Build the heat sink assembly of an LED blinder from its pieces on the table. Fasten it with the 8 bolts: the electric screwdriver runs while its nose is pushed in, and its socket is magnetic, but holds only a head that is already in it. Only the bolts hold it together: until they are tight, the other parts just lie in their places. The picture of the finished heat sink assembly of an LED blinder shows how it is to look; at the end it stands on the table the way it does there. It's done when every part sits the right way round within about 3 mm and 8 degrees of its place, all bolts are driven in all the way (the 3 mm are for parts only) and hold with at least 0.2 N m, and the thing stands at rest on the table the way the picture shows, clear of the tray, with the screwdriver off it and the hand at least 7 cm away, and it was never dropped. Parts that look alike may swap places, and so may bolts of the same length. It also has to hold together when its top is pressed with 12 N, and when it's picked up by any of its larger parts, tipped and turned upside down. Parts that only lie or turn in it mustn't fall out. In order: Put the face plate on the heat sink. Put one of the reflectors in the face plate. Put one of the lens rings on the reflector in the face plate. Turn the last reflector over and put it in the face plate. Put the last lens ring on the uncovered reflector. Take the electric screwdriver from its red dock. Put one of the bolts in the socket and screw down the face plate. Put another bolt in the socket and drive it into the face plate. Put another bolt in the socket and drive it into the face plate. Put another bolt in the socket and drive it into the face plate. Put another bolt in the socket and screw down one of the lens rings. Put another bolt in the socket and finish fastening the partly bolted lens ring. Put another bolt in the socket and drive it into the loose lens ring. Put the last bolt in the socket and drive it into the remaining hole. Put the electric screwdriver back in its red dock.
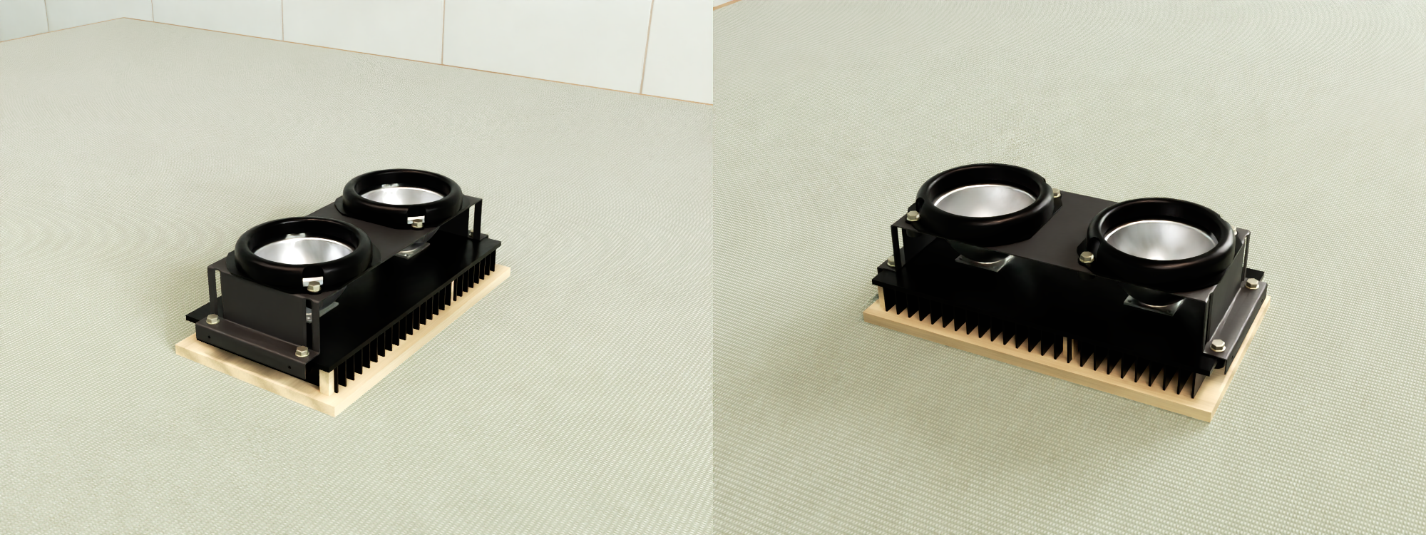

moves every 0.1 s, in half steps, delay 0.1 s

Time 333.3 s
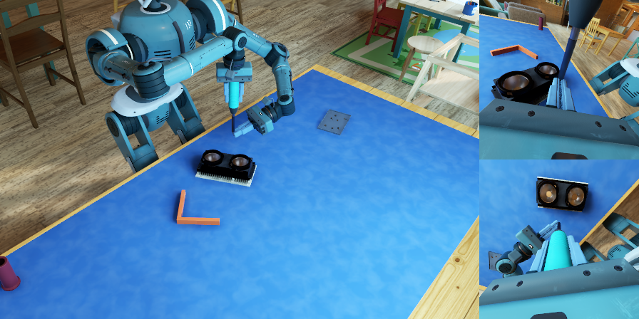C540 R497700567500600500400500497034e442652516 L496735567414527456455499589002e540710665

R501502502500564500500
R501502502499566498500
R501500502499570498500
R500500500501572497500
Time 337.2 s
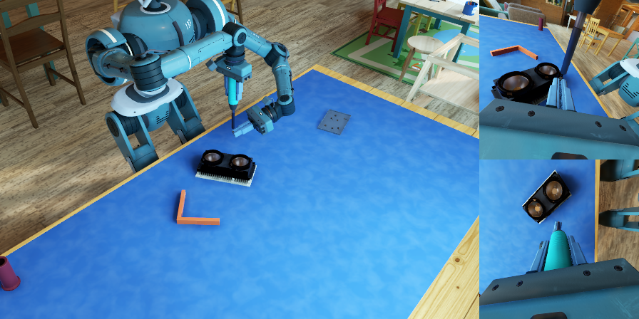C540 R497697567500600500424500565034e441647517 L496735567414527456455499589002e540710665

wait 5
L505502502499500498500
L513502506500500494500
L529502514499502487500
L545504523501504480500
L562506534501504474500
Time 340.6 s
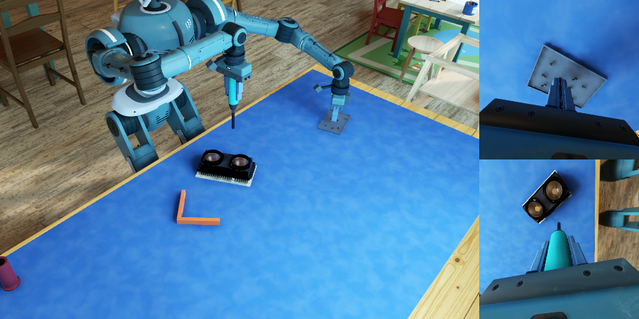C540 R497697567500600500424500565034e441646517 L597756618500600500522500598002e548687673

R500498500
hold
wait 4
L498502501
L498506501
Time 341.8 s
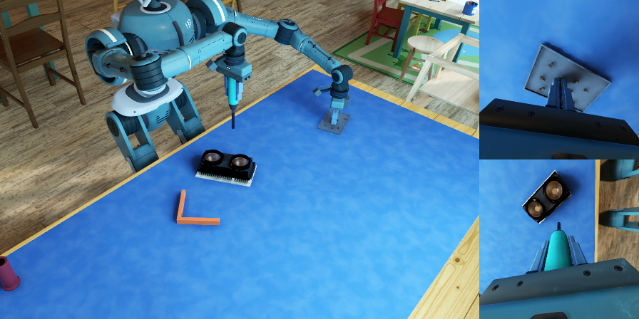C540 R497697567500600500424500565034e441646517 L597759618501600500522500598002e548688673

L500508500
L500508500
L500500500
hold
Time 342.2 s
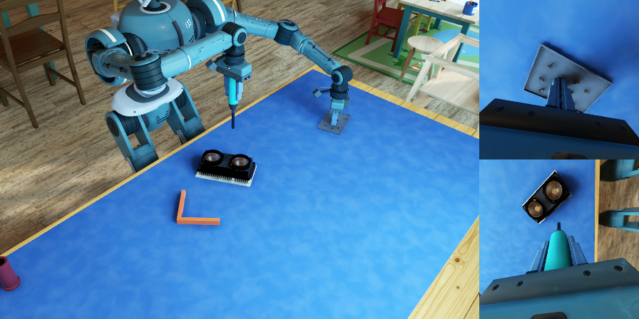C540 R496697567500600500424500565034e441646517 L597760618501600500522500598002e548689672

hold
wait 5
L498500501500500500509
hold
hold
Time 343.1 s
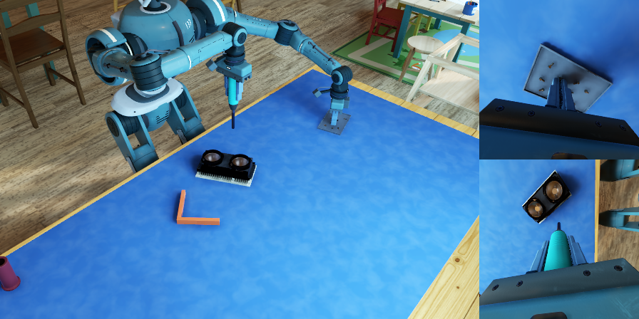C540 R497697567500600500424500565034e441646517 L597760618501600500522500598007e548689672

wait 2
L502496499
L502490499
L500484500
L498480501
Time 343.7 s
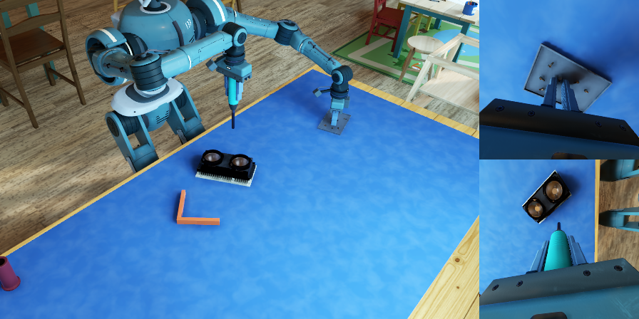C540 R497697567500600500424500565034e441646517 L597760618501600500522500598011e548688672

L500482500
L500488500
L500494500
hold
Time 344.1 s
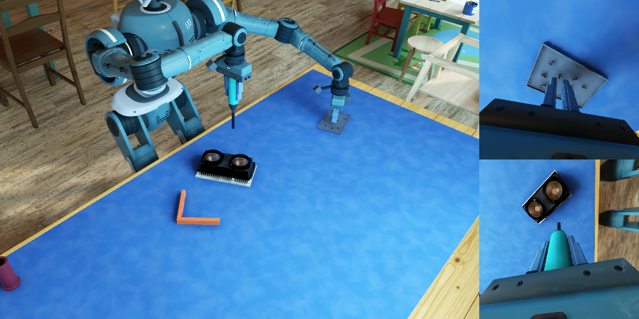C540 R497697567500600500424500565034e441646517 L597756618501600500522500598011e548687673

hold
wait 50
L500502500
L502504499500502500500
L502508499
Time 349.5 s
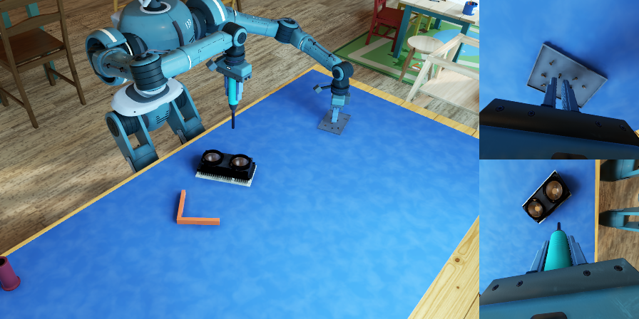C540 R497697567500600500424500565034e441646517 L597756618501600500522500598011e548687673

L502508499500504500500
L502508499
L503508501500504500500
L503508501
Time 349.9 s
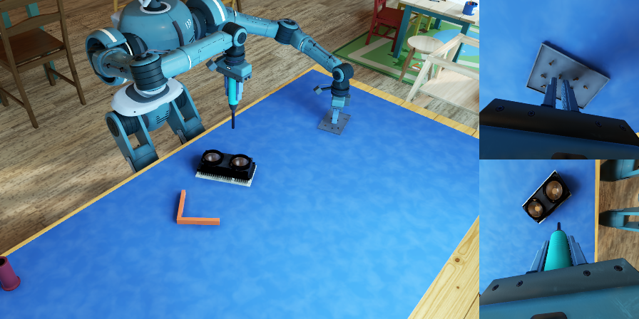C540 R497697567500600500424500565034e441646517 L598758618501600500524500597011e548688672

L502508499
L499508498
L499506498
L499506498
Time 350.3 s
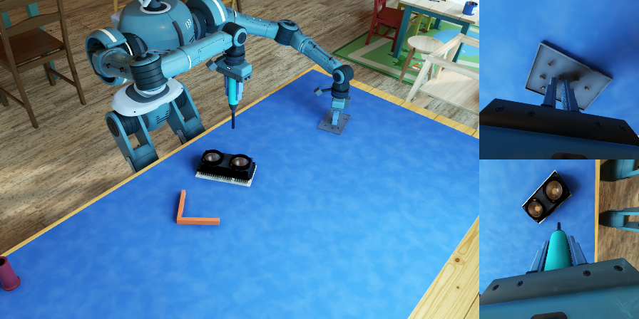C540 R497697567500600500424500565034e441646517 L598759618501600500525500597011e548688672

L499508498
L500508500
hold
L500500500
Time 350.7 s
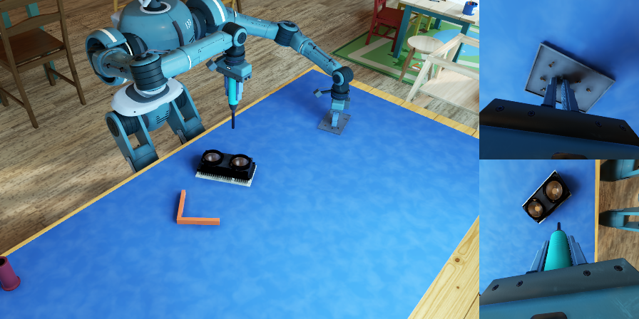C540 R496697567500600500424500565034e441646517 L598761618501600500525500597011e548689671

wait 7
L501500502500500500497
hold
hold
L498500501500500500497
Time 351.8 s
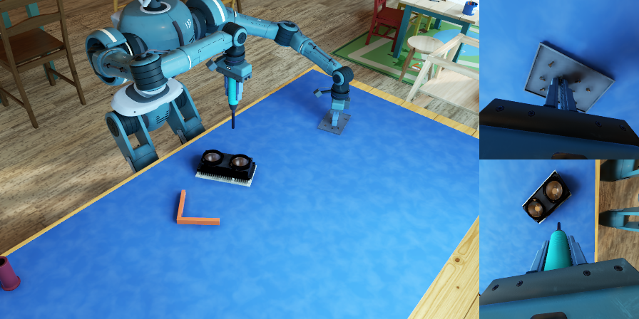C540 R497697567500600500424500565034e441646517 L598761618501600500525500597006e548689671

hold
L500500500
hold
hold
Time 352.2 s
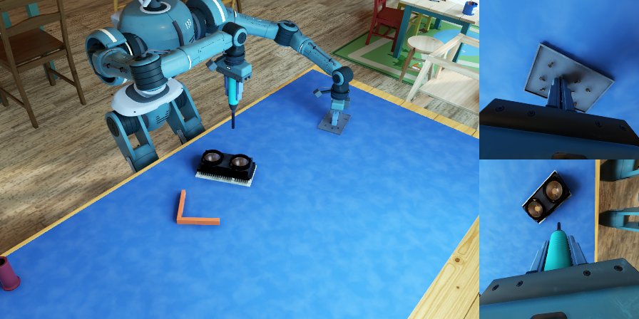C540 R497697567500600500424500565034e441646517 L598761618501600500525500597002e548689671

hold
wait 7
L500494500
L500486500
L500470500
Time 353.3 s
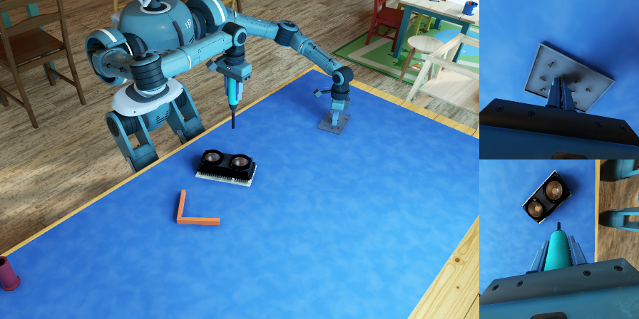C540 R497697567500600500424500565034e441646517 L598760618501600500525500597002e548689671

L495456498499500503500
L473448487495496510500
L449450474492490518500
L431460465490486523500
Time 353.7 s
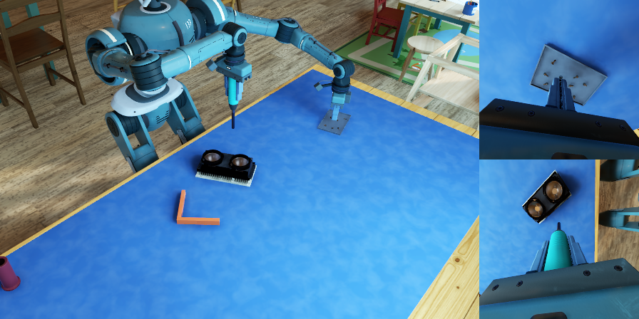C540 R497697567500600500424500565034e441646517 L597754617499600499525501597002e548686673

L420470460489484526500
L416478460489482528500
L417482461490482530500
R500494500 L418486461491484531500e498504505
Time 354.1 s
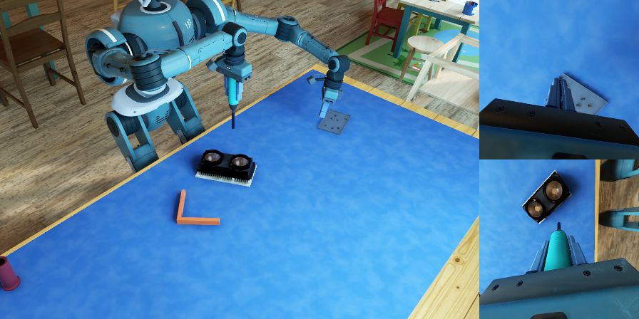C540 R497697567500600500424500565034e441646517 L582746610483598491514511598002e548686676

R498490501500496500500 L416488460491484531500
R498490501500482500500 L418488459493484531500
R500492500500464500500 L418488459493486531500
R502496499500452500500 L418488459493486531500
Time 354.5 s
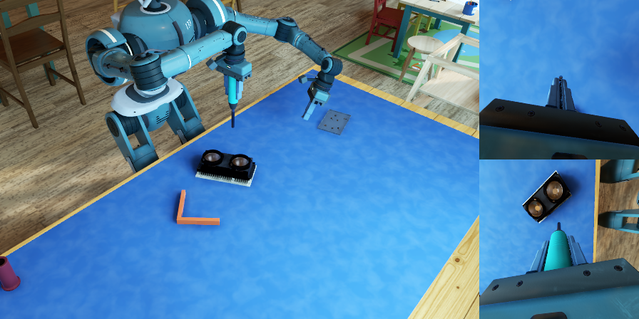C540 R496696567500600500423500563034e441646517 L564743601464592482498519598002e547688676

R500496500500444500500 L418488459493486533500
R498496501500442500500 L420490460495486532500
R498496501500440500500 L421494457495486532500
R500498500500440500500 L418494459496488534500
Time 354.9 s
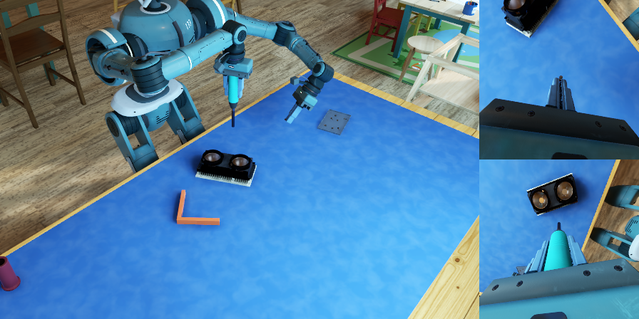C540 R496695567500600500404500527034e441648517 L545740592445579472482521596002e546692676

R500498500500440500500 L415494458496488534500e494520490
R500496500500442500500 L418492459498488533500
R498496501500442500500 L422492459498490533500
R498498501500440500500 L422492459498490533500
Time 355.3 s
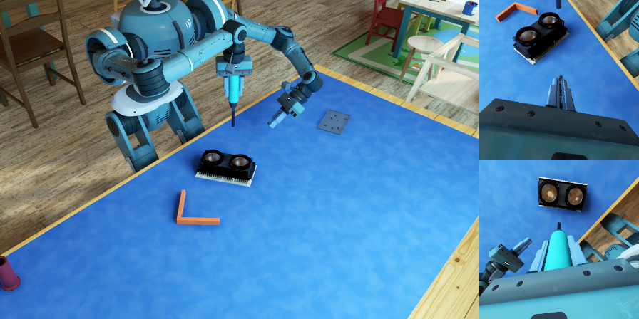C540 R496695567500600500401500484034e442650517 L528739583431563465468517593002e545696674

R500498500500440500500 L421492462498490533500
R500496500500442500500 L421492462498492535500
R500498500500444500500 L423492461500492534500
R500508500500456500500 L431494465501494530500
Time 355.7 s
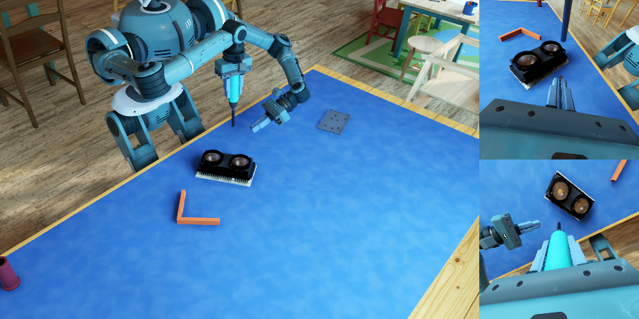C540 R496694567500600500417500444034e442652517 L511737575420545460459509591002e542704670

R501516502500472500500 L437494471499494526500
R501514502500488500500 L455496479499496520500
R501510502 L473496487501498513500
R498506501 L488498492
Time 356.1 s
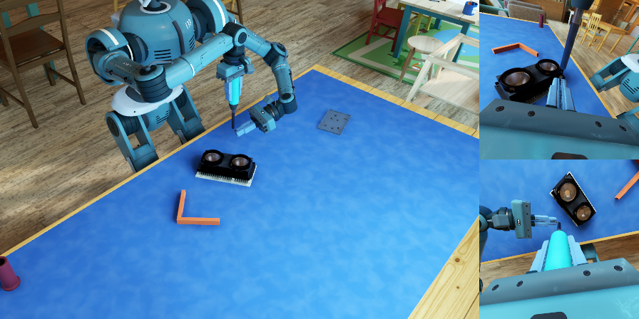C540 R497697567500600501432500427034e443655517 L498736568415529456455501589002e539711666

hold
L498500501
hold
hold
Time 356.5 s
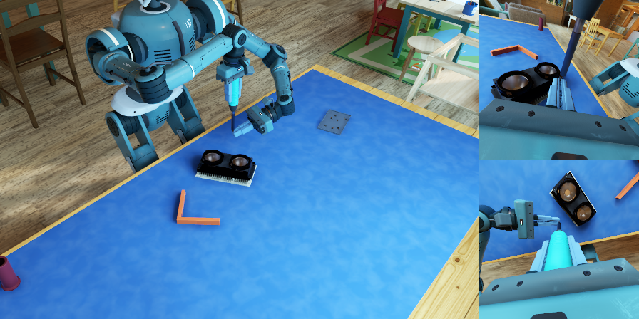C540 R496698567500600501432500427034e443655516 L496735567414527456454499589002e538712665

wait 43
R502498499
R502500499
R502502499
R501502497
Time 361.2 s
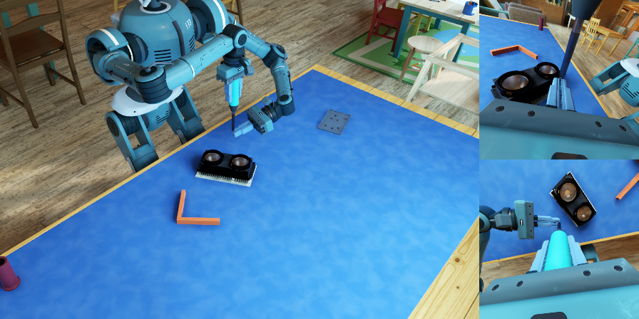C540 R497698567500600501432500427034e443655516 L496735567414527456454499589002e538712666

R501502497
R501502497
R500504500
R500504500
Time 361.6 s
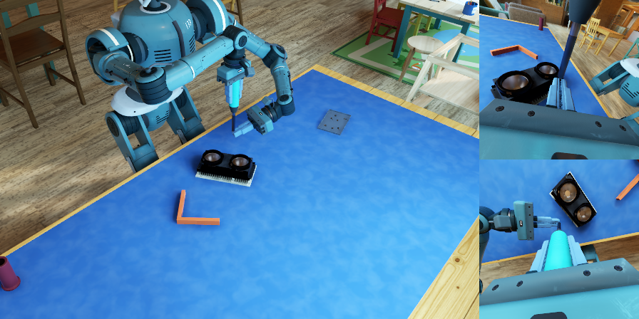C540 R497699566500600501432500427034e443656516 L496735567414527456454499589002e538712666

R500498500
R500496500
hold
hold
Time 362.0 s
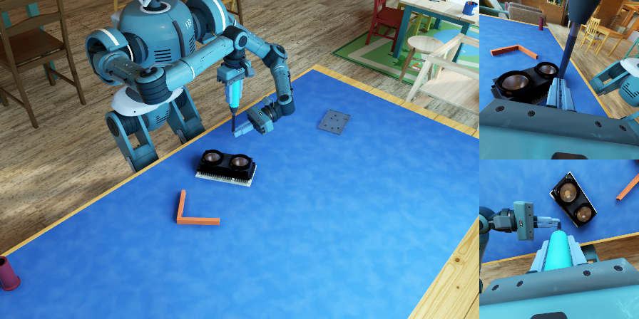C540 R497699566500600501432500427034e443656516 L496735567414527456454499589002e538712666

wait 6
R500496500
R501496502
hold
R501500502
R501502502500496500500
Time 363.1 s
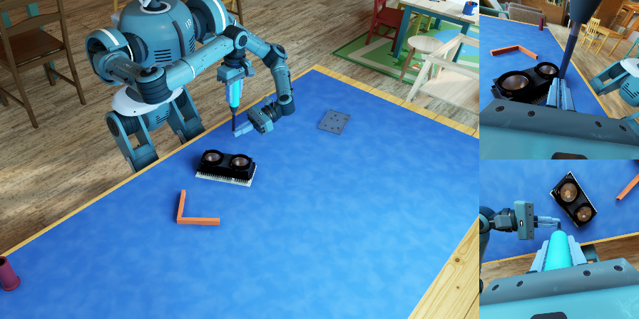C540 R497699567500600501432500427034e443656516 L496735567414527456454499589002e538712666

R501502502500474500500
R500502500500452500500
R500502500500438500500
R500502500500434500500
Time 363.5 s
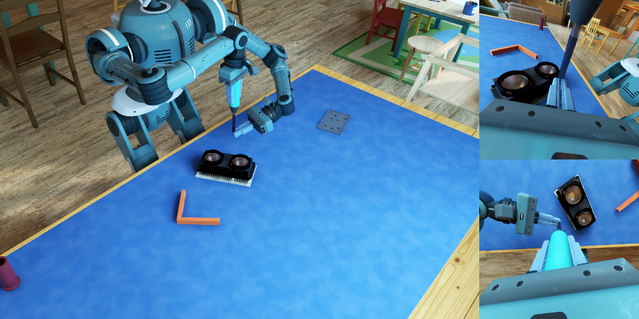C540 R497700567500600501451500413034e443657517 L496736567414527456454499589002e538712666

R498502501500436500500
R498500501500446500500
R498500501500488500500
R500502500500534500500
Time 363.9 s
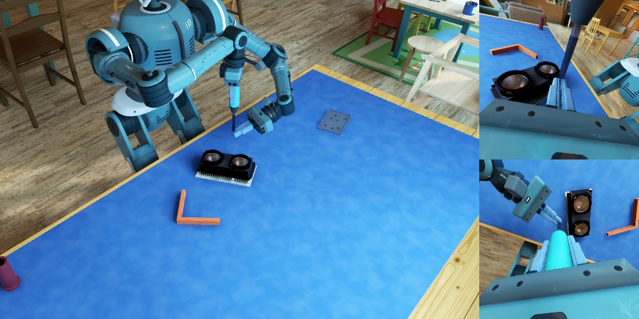C540 R497700567500600501490500401034e444658516 L496736567414527456454499589002e538712666

R500502500500560500500 L500498500498500501505
R500500500500566500500
R500500500500566500500 L500496500
R500500500500564500500 L500496500501500502500
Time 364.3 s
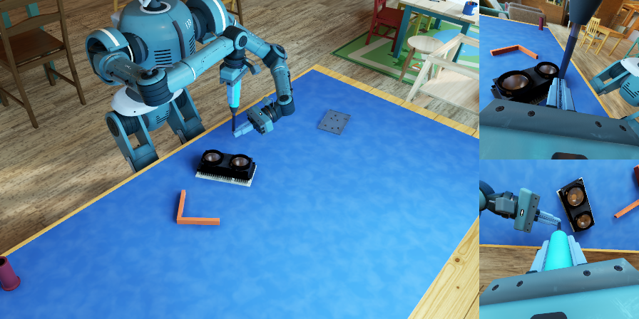C540 R497700567500600500450500413034e444658516 L496736567414527456454500589002e538712666

R500500500500566500500 L500498500
R500502500500570500500
R500502500500572500500
R500500500500564500500
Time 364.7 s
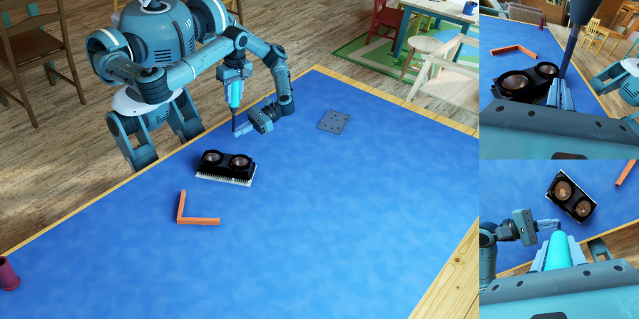C540 R497700567499600500415500448034e443656517 L496736567414527456454499589002e538712665

R500500500502526499500
R501500502501488497500
R501500502499480498500
R501500502
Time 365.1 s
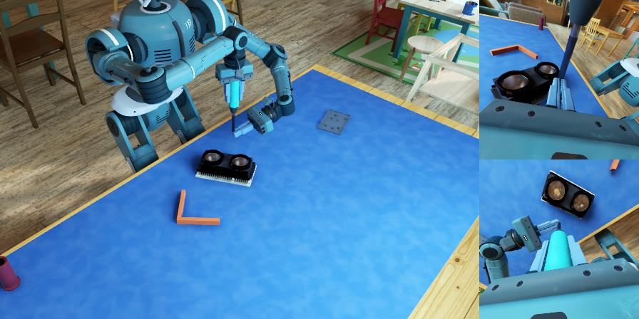C540 R497700567500600500409500459034e443656516 L496735567414527456454499589002e538712665

hold
R500500500502500499500
hold
hold
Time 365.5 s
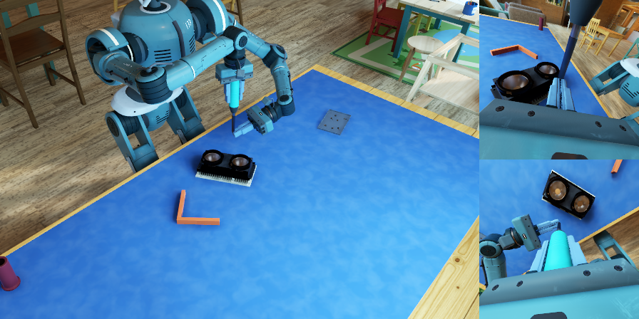C540 R497700567499600500410500457034e443656517 L496735567414527456454499589002e538712665

hold
R501496502
R501494502500500500500
R501494502
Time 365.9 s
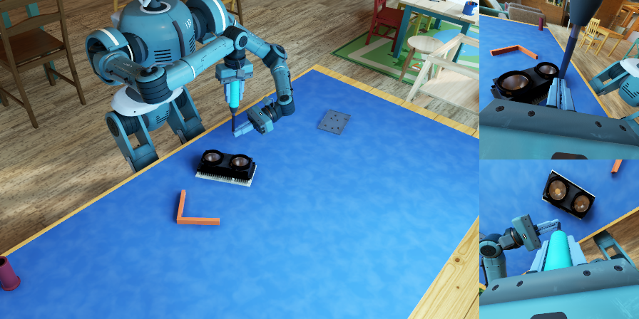C540 R497699567499600500410500457034e443656517 L496735567414527456454499589002e538712666

hold
R500500500
R500502500500506500500
R502502499500528500500e498490501
R502502499500550500500
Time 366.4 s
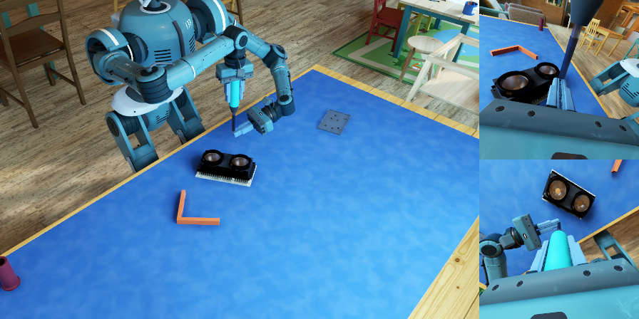C540 R497700567499600500409500459034e443656517 L496735567414527456454499589002e538712665

R502502499498562501500
R499502498498566501500
R500500500500564500500
R500500500500552500500
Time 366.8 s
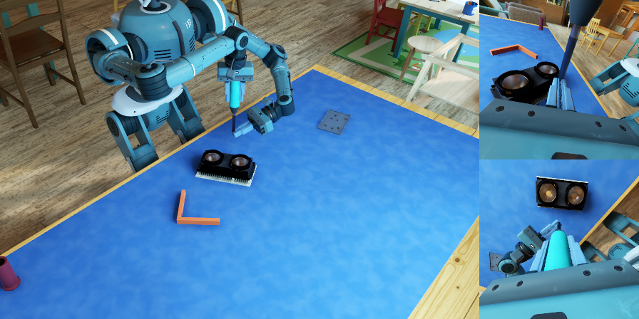C540 R497700567499600500400499499034e443653517 L496736567414527456454499589002e538712665

R499500503500508500500
R499500503500462500500
R499500503500438500500
R498500501500434500500
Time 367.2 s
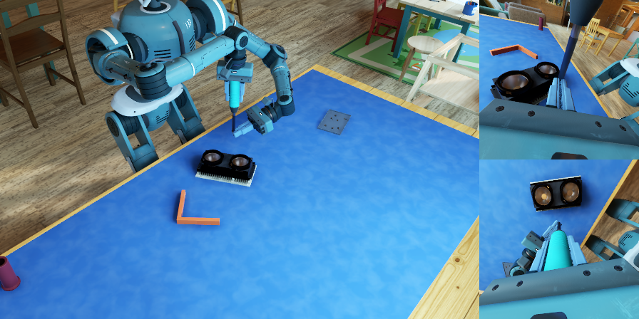C540 R497700567499600500400499507034e443653517 L496736567414527456454499589002e538712665

R498500501502434499500
R498500501502436499500
R498500501500434500500 L500498500
R499500503500430500500
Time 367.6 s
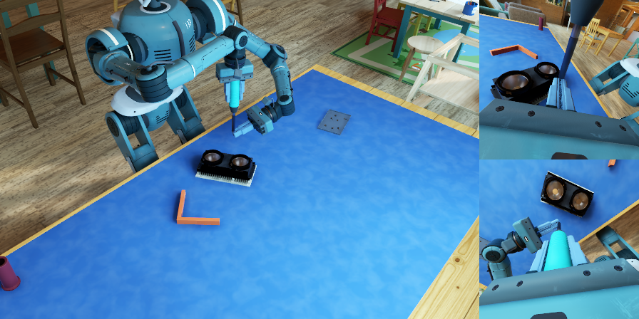C540 R497700567499600500408499461034e443655517 L496735567414527456454499589002e538712665

R501500502500428500500
R500500500502436499500
hold
R500500500502490499500
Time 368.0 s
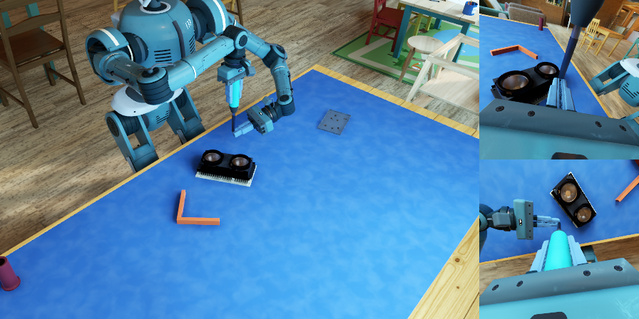C540 R497700567499600499438499422034e444657517 L496735567414527456454499589002e538712666

R500498500500478500500
R500498500500466500500
R502498499500496500500
R502498499500538500500
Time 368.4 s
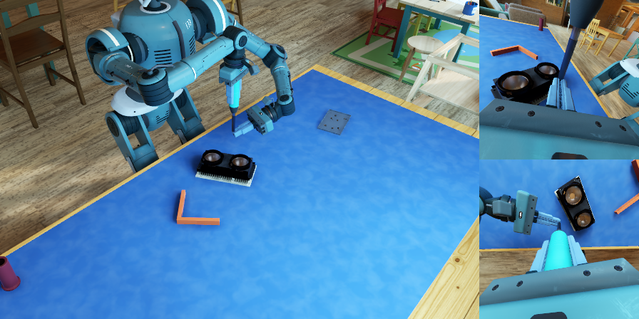C540 R497700567500600499452499412034e444658517 L496735567414527456454499589002e538712666

R502498499500562500500
R502498499499566498500
R502498499499564498500e496486500
R503498501499564498500
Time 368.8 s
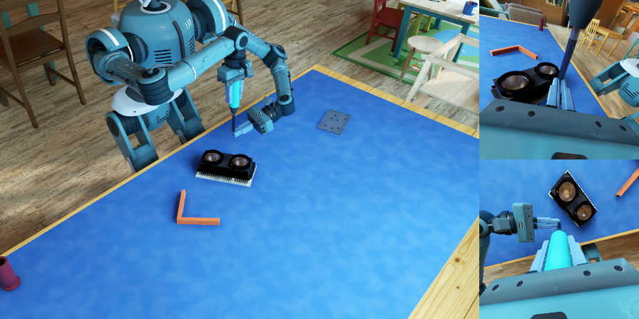C540 R497700567499600500424499435034e444657517 L496735567414527456454499589002e538712666

R502496499499568498500
R502496499499570498500
R502498499499570498500
R500498500499562498500
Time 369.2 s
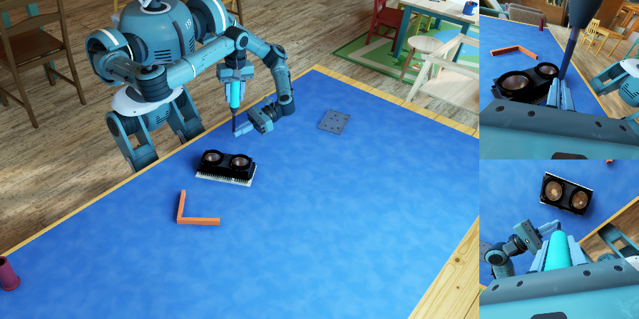C540 R497700567499600500403499478034e443655517 L496735567414527456454499589002e538712666

R500498500499524498500
R500498500499488498500
R500498500500480500500
hold
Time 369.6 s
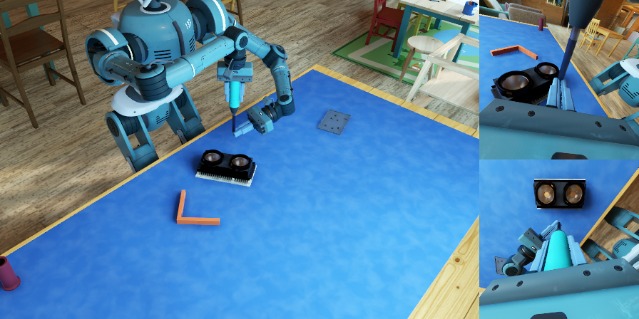C540 R497700567500600500400499498034e443654517 L496735567414527456454499589002e538712666

hold
hold
hold
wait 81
L500502500499500498514
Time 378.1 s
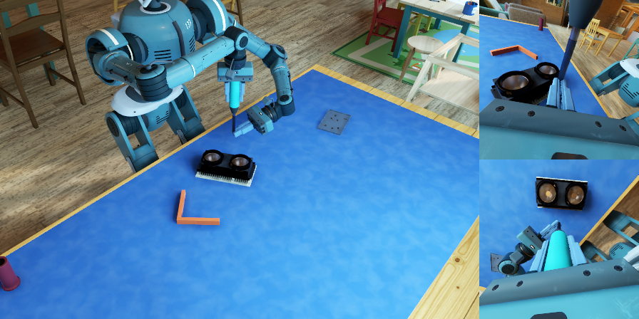C540 R497700567499600500400499494034e443654517 L496735567414527456454499589002e538712666

L500502500499500498507
L500500500500500500500
hold
hold
R500492500 L503498503
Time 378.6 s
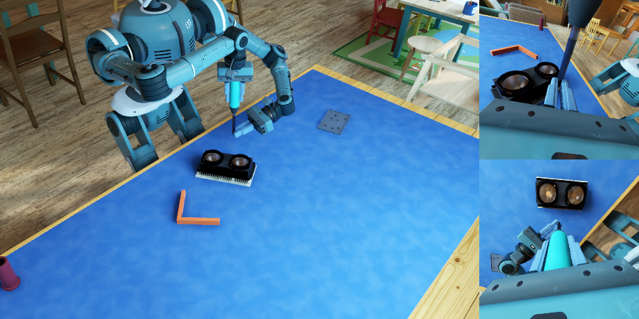C540 R497700567499600500400499494034e443654517 L496735567414527456454499589007e538712666

R500484500 L508494505
R499468498 L516482509
R495456498 L520470507501500497500
R469462491 L506462489504498494500
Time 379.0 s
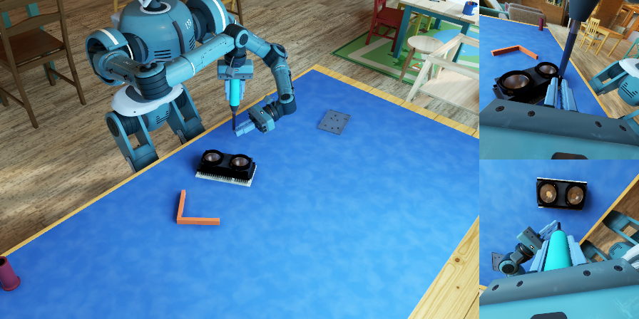C540 R497698567500600500400500494034e443653517 L498735568414527456454499589007e539711667

R436480484 L488462464506494489493
R415508475 L469494448508494486500
R413532474 L461534442508494486500
R418552476500500500500e430526456 L466562451506494489500
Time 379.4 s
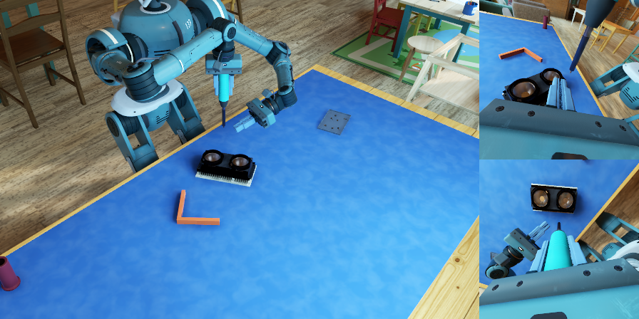C540 R486693564500600500400500494034e435651512 L497728562418535455452499588000e541708662

R426564479 L473570463503494492500
R448574488 L484558480502496495500
R472582494 L495540493
R490572497 L502520499
